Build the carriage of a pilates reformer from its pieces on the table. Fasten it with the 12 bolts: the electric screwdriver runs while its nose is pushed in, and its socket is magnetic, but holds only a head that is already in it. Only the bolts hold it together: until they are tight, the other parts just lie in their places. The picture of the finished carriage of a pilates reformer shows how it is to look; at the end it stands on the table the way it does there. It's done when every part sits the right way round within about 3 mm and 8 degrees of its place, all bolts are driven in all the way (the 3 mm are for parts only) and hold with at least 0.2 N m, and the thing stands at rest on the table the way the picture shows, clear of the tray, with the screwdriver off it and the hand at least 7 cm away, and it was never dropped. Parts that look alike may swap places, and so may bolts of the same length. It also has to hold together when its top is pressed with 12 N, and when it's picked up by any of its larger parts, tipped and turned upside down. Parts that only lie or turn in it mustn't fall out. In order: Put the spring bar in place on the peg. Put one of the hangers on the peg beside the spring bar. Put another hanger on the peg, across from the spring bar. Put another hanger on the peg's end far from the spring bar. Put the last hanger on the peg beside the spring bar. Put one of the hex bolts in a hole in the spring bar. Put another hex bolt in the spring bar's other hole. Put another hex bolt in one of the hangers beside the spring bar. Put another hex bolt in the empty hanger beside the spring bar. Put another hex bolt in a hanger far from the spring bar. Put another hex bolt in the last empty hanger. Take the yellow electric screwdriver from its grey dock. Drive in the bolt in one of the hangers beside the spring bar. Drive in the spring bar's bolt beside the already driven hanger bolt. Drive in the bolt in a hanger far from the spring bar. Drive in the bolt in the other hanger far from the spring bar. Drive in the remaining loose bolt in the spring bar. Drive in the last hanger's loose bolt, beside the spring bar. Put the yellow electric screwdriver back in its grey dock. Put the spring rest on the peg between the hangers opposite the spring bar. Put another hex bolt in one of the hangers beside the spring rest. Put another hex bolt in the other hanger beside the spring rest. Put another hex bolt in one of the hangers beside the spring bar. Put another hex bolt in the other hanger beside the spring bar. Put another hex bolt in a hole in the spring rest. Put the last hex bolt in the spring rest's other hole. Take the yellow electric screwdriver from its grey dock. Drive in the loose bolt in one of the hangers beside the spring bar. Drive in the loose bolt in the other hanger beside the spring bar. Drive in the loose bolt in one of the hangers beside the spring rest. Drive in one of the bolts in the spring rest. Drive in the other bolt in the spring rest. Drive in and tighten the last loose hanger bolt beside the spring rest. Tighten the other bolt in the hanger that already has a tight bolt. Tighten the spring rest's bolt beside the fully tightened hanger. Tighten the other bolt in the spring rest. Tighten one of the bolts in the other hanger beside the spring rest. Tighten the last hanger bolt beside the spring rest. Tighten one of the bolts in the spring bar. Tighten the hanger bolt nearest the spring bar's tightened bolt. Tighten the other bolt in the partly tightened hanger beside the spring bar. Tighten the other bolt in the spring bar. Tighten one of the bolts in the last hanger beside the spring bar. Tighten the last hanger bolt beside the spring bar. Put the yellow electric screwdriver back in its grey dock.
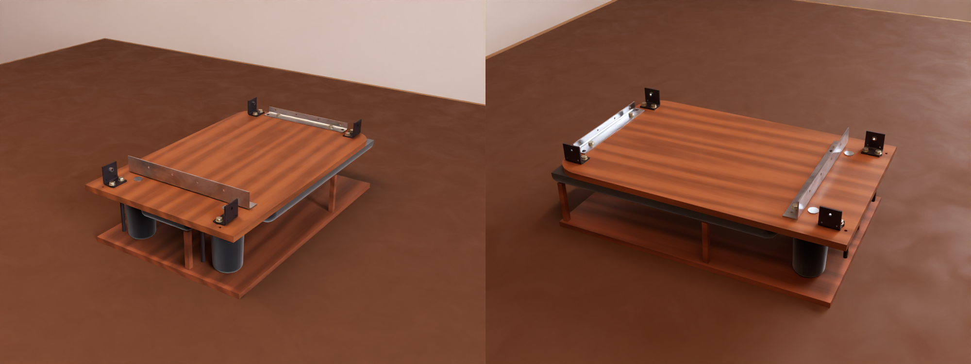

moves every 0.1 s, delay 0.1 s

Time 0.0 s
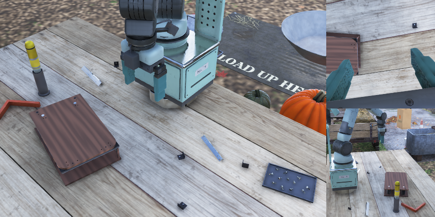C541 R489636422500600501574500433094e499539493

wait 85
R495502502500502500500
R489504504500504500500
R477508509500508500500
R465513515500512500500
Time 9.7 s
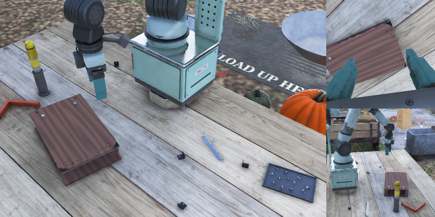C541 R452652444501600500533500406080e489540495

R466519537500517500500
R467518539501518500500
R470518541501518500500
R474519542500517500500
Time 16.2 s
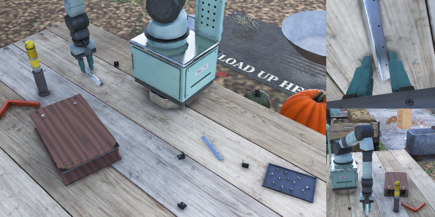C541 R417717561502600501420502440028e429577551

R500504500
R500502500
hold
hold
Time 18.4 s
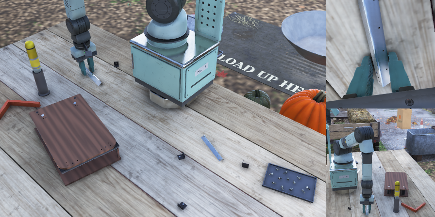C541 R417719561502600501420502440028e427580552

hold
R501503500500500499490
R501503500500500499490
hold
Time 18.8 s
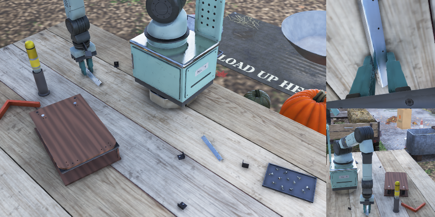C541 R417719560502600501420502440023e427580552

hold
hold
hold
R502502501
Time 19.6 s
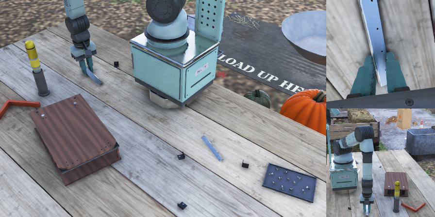C541 R417718560502600501420502440020e428579552

R501497500
R501496501500500500493
R500495501
R500495500500500500504
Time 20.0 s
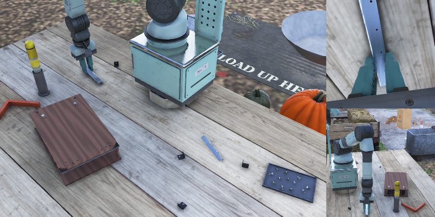C541 R418717561502600501420503440019e428578551

R499496500
R499497500
hold
hold
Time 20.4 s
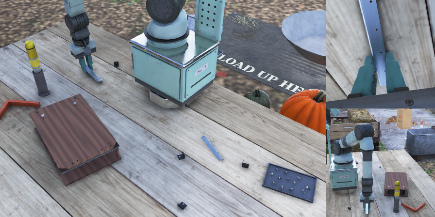C541 R417716561502600501420503440020e429577550

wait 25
R500499500
R500496500
R500492499
R500484499500498500500
R500476499501494500500
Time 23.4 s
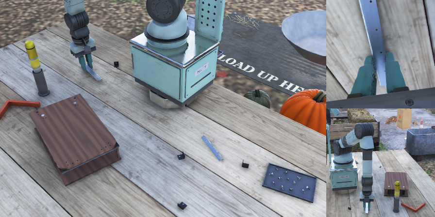C541 R417714560502600501420502440020e429575549

R499468496501484501500
R498462493502475501500
R498458492503467500500
R498455492504462500500
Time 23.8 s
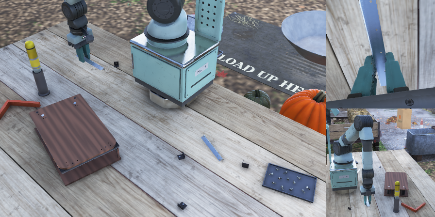C541 R417700558500600504438503422020e436565543

R499453493504459499500
R499453495505459499500
R499453494505458499500
R499454492506459498500
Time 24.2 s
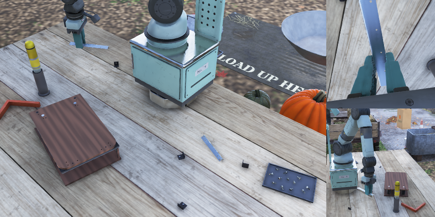C541 R416680556497600509492509401020e450551535

R499455491506460497500
R499454491506459497500
R499458487506459497500
R500465481507460496500
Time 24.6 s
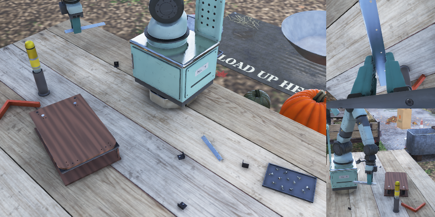C541 R416662552493599514548516414020e467540531

R500476470508460495500
R501486460508460495500
R502493454508460495500
R503495452508460494500
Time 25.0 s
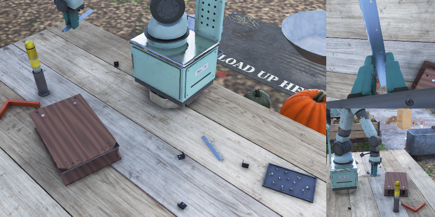C541 R416653539489597520588519456020e478536527

R506497453508460493500
R508498453508460493500
R512500455509461492500
R516501455510461492500
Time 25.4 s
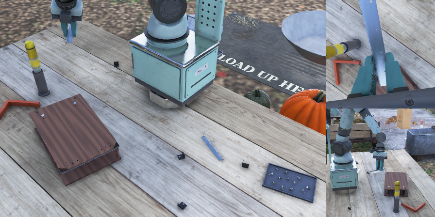C541 R419652520486596525599512512020e481536522

R519503454510460491500
R520504455510461491500
R520508460510462491500
R520512464511461490500
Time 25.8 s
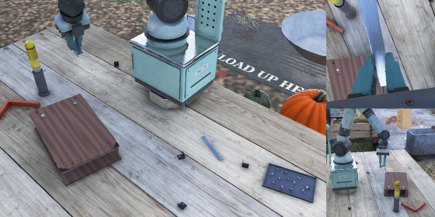C541 R427653502482594530577495563020e481536517

R518521471511461489500
R515530478512462489500
R512540484512462488500
R509543488512463488500
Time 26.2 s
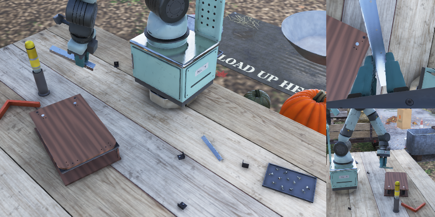C541 R434663491478591535530472591020e474540508

R508544490512464488500
R508544490512464488500
R508543491512467488500
R508540493511471489500e474534469
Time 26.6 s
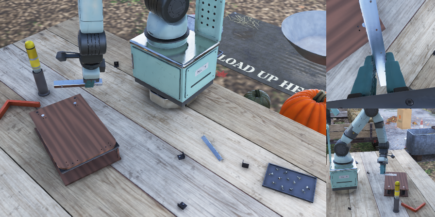C541 R437681487475589539476456586020e460551494

R505529495507481493500
R503518497503490496500
R501509498501496499500
hold
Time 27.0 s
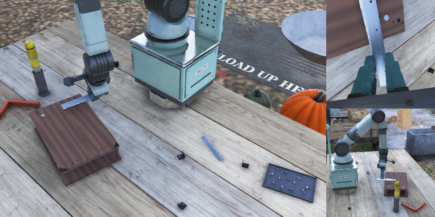C541 R439692485474588541452452573020e453562484

hold
R500499500500500500500
hold
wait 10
R500501500502500501500
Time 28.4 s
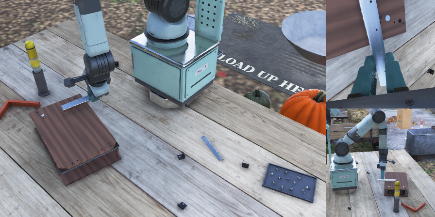C541 R439692485473587541452451573020e452562484

R500502499505500503500
R501504499509500507500
R501505498513500510500
R500507498515500510500
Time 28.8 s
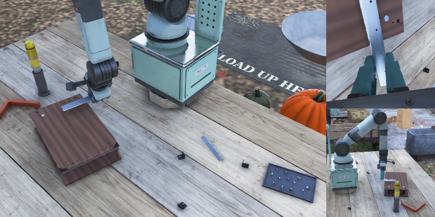C541 R439693485468582548455442568020e453565479

R499508499515500510500
R500508500512500507500
R500507500508500505500
R500505500
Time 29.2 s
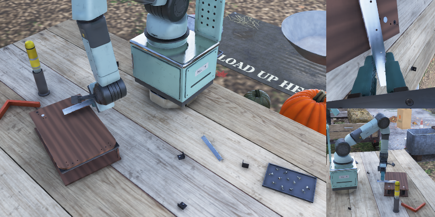C541 R439696484460567562463426556020e455577466

R500503500501500501514
R500501500500500500508
hold
R500499500
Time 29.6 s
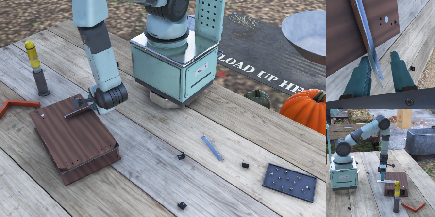C541 R439697484459565564464424554033e456580464

R500498500
R501498499
R502499497
R503500495
